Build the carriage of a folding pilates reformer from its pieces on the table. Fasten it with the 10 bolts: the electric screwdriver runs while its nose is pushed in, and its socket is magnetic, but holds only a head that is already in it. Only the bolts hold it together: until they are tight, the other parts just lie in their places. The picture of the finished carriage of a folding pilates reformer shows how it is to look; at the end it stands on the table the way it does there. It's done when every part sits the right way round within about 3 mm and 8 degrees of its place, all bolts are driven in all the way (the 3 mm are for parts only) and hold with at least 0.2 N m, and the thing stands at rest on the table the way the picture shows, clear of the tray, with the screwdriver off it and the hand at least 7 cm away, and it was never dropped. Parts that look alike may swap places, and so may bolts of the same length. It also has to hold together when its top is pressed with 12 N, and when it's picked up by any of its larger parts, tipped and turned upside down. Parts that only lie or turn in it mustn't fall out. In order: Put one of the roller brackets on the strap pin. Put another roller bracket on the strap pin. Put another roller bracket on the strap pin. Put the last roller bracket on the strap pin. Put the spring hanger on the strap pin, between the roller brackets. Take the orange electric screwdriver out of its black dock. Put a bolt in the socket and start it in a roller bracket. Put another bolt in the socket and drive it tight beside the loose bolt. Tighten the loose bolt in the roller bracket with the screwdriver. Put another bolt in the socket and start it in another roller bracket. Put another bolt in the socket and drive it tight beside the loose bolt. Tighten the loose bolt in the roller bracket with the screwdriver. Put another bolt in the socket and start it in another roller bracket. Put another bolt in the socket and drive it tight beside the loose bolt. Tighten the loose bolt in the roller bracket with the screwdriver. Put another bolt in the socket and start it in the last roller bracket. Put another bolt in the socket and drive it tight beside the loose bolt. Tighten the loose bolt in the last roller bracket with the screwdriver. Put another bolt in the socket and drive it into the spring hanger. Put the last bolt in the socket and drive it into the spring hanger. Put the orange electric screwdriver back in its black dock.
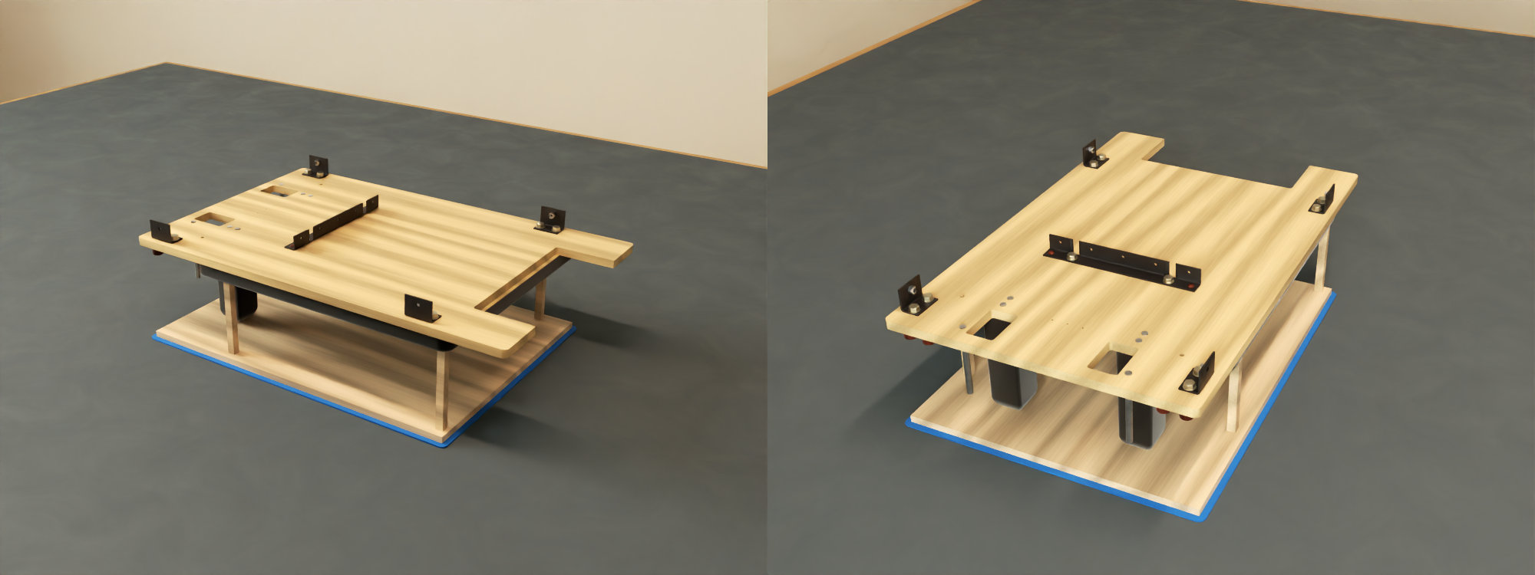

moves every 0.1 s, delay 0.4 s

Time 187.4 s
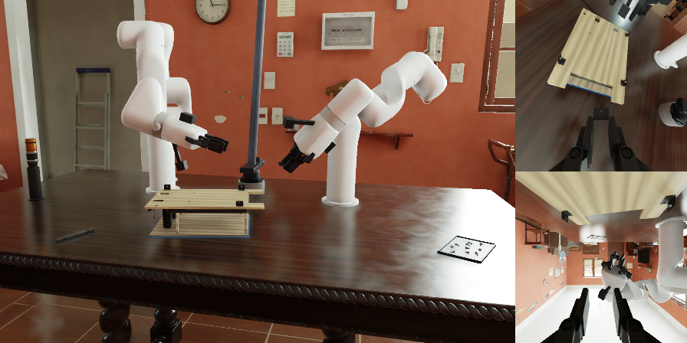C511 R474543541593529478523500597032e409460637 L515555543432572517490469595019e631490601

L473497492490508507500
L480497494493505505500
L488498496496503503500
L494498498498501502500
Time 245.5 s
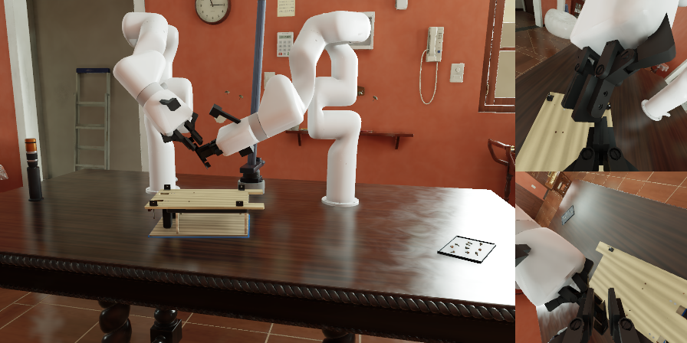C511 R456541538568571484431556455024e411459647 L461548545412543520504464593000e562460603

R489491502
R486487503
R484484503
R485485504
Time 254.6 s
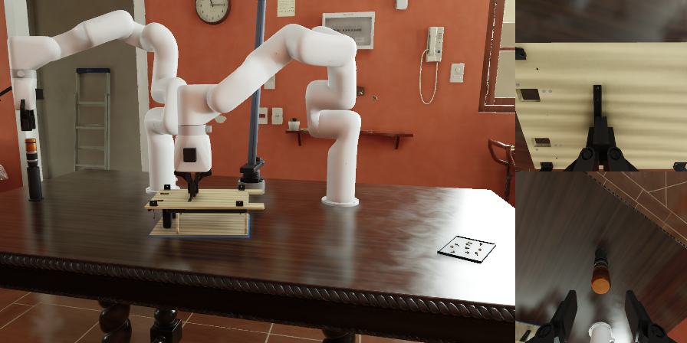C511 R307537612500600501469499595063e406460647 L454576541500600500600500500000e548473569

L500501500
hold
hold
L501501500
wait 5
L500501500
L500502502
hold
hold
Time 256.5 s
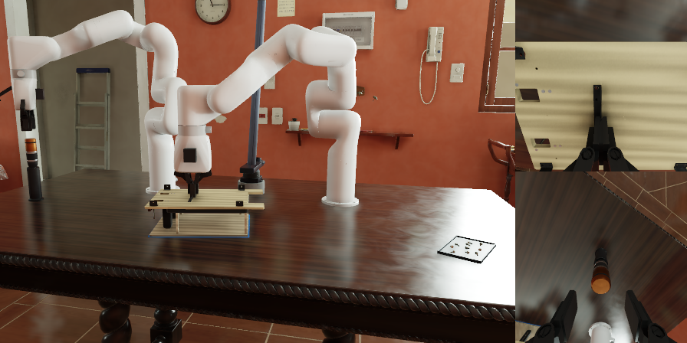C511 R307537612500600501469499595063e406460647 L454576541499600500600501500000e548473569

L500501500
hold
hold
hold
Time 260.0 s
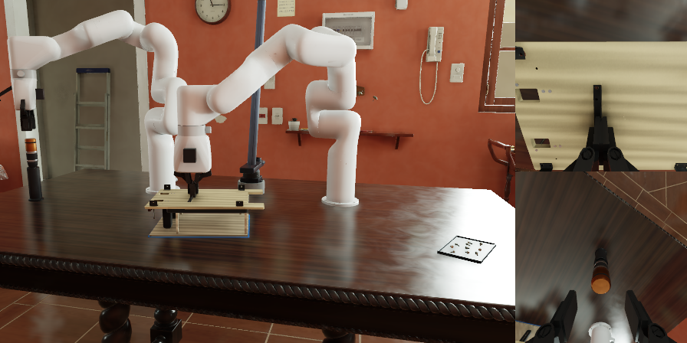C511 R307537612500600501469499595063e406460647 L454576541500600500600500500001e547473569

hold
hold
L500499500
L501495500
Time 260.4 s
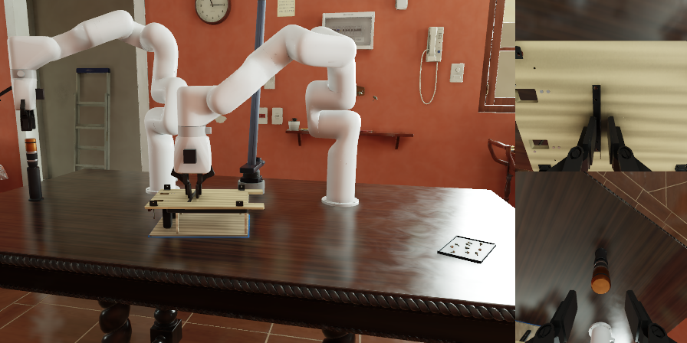C511 R307537612500600501469499595063e406460647 L454577541500600500600500500009e547473569

L500489500
L498483499
L497484499
hold
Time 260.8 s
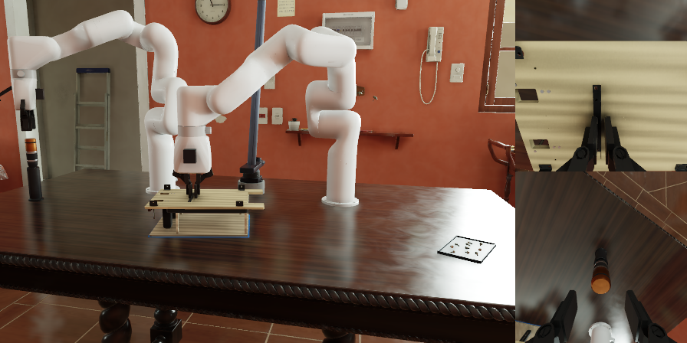C511 R307538612500600501469499595063e406460647 L455576541500600500600500500009e548473569

hold
hold
hold
hold
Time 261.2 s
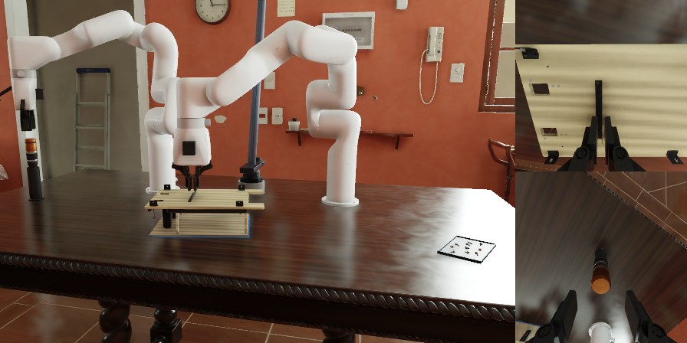C511 R307537612500600501469499595063e406460647 L454571541500600500600500500009e549472571

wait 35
R500503500
R500512500
R500521499
R501526499
R501526499
R501525500
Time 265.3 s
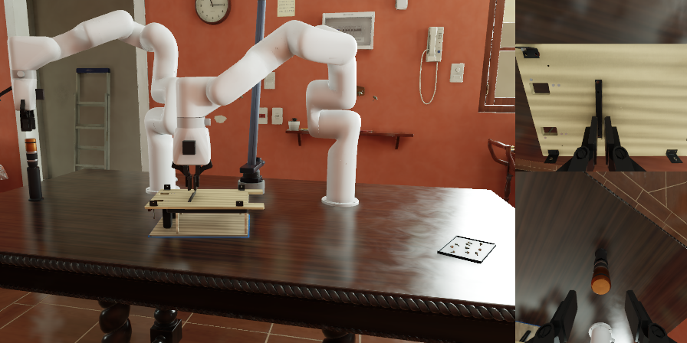C511 R307539612500600500469499595063e406460647 L454571541500600500600500500009e549472571

R501522500
R501517500
R501512500
hold
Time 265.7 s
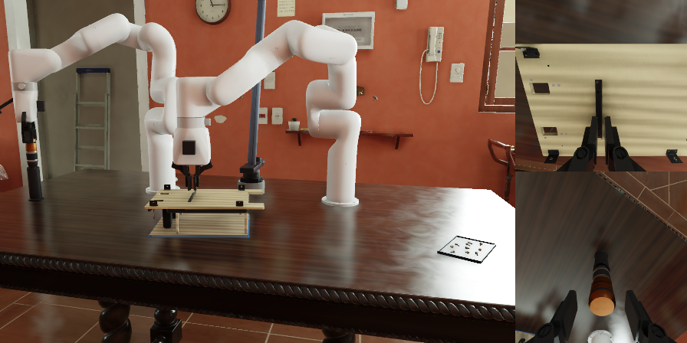C511 R307550611500600501469499595063e404460645 L454571541500600500600500500009e549472571

hold
hold
R500500500500500500477
hold
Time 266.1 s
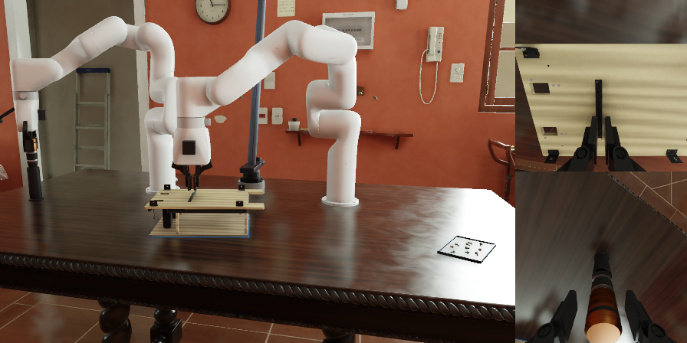C511 R308555611500600501469499595063e403460644 L454571541500600500600500500009e549472571

hold
hold
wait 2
R500500500500500500485
hold
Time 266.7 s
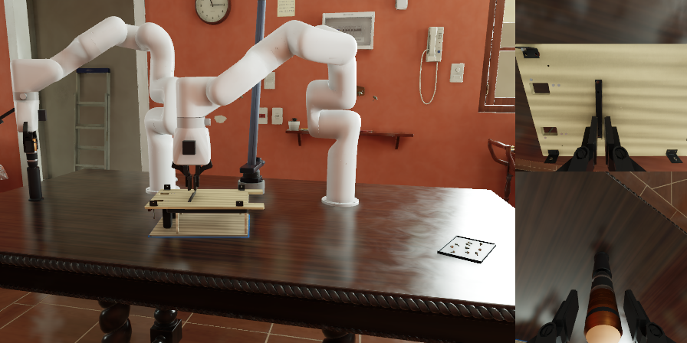C511 R308555611500600501469499595051e403460644 L454571541500600500600500500009e549472571

R500500499
hold
hold
hold
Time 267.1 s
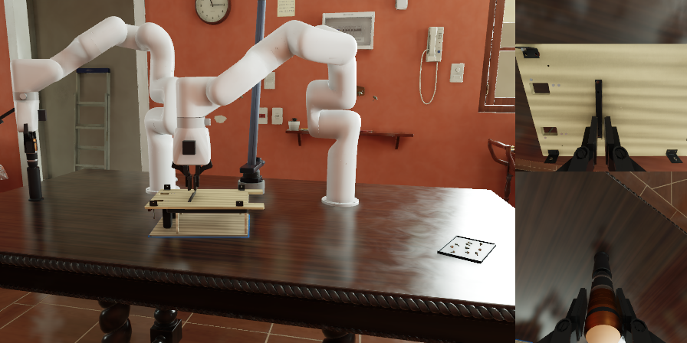C511 R308555611500600501469499595034e403460644 L454571541500600500600500500009e549472571

hold
hold
hold
hold
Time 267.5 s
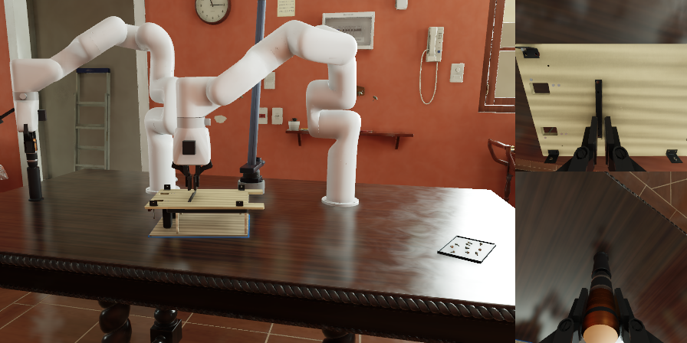C511 R308555611500600501469499595034e403460644 L454571541500600500600500500009e549472571

hold
R500496499 L501496500
R500488499 L503488501500498500500
R500476499 L509484500499494500517
R500467500 L521489498499488500500
R500464501 L534496495499480499500
R500463500 L545498492498472499500
R499463500 L551500493498468500500
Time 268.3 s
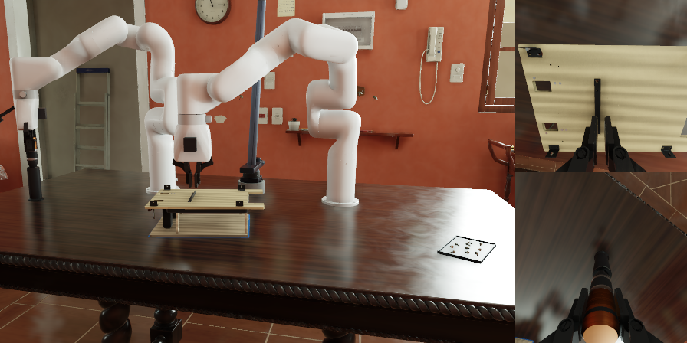C511 R308551611500600501469499595034e404460645 L456567541500600499600500504009e550470574

R499462499 L556500492498465500500
R499464500 L557500492498465500500
R500466499 L559499491497465500500
R503472499 L560499490497465500500
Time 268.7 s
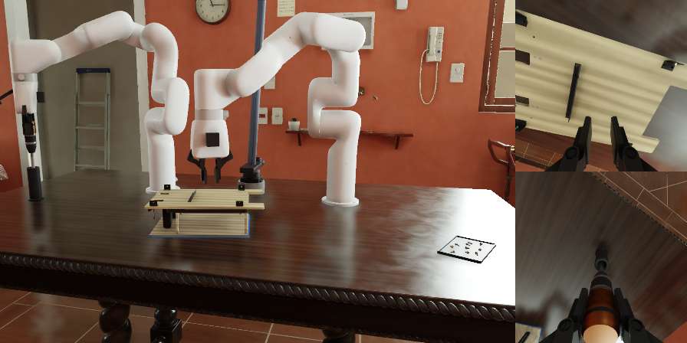C511 R308536611500600500469500595034e407460648 L473566538501600497592500539026e558463587

R508481498 L560499489497464501500
R516490496500499500500 L559499489497465501500
R528495492500498500500 L558501489497466501500
R539496488500498500500 L558501489497465501500
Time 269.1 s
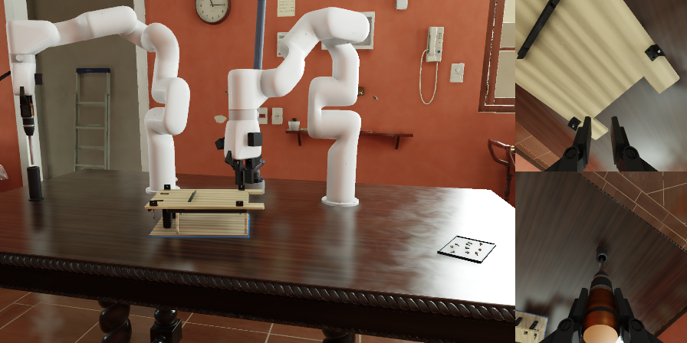C511 R308523611500600500469500595034e408460649 L497565534503600494561503579026e562460606

R548496485500497500500 L558503490497464501500
R552496485500497500500 L553501491496466502500
R555497485500497500500 L554499491495466502500
R557497484500496499500 L555498491495465502500
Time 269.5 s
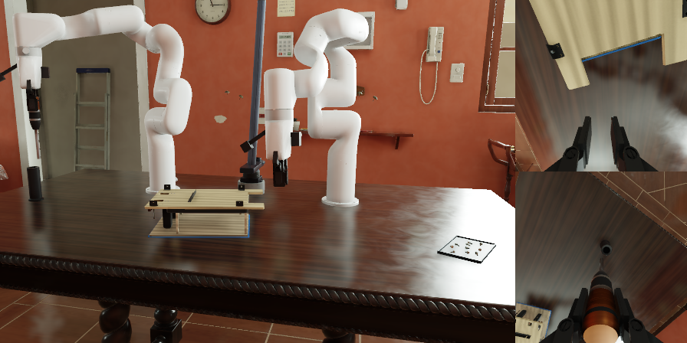C511 R319520607500600500467500594034e415460654 L521566529504600492514508599026e564461619

R555497483500496499500 L556500491496465502500
R555497482501497499500 L557502491496465503500
R555498481500497500500 L556501490495465503500
R554499482500496500500 L553501491495466503500
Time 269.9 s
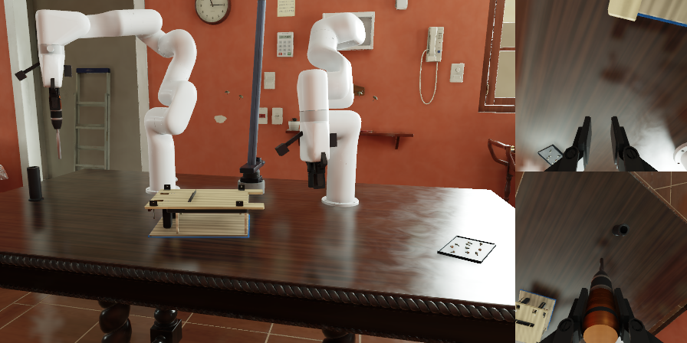C511 R341519601499600500462500593034e426464665 L543566525506599488464513592026e562463626

R553497483500496499500 L555501490495466503500e490499488
R553495484500497499500 L556502491495466504500
R553495485500497499500 L556500488494466504500
R553496485500496500500 L556500487494466504500
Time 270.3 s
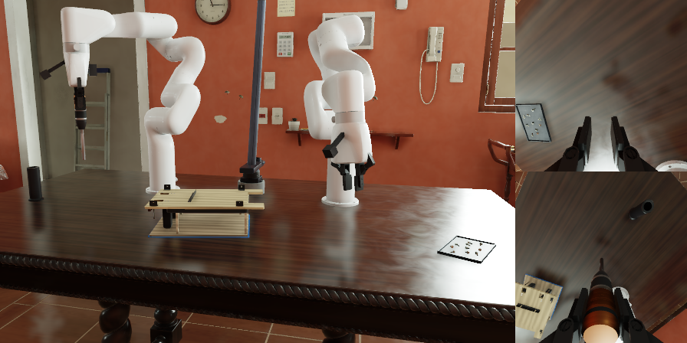C511 R364518593499600500458499591034e433469673 L566566520507599485423515562026e559463625

R554498483500496499500 L556500486494466504500
R555497482500497499500 L555500488495467505500
R555496483500497499500 L551499490495469505500
R555496483500496500500 L544499493495473504500
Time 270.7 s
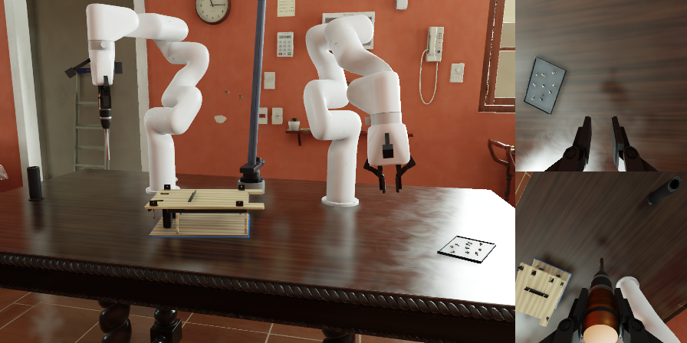C511 R386517586499600501454499589034e435472678 L590566515509598482402512517026e558461616

R555498483500496500500 L534499494496479503500
R555499483500497499500 L527499495497484502500
R556498483500497499500 L518499496498489501500
R555497484500497499500e500493487 L511500497499493501500
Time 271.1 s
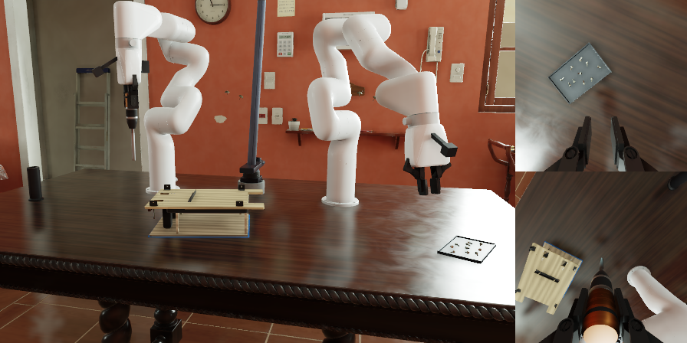C511 R409516579499600501449499586034e434473679 L611566511510597480404504472026e564460606

R553497485500496500500 L504500498499497500500
R549497485500497500500 L501500499
R547497484500497499500
R542496486499497499500
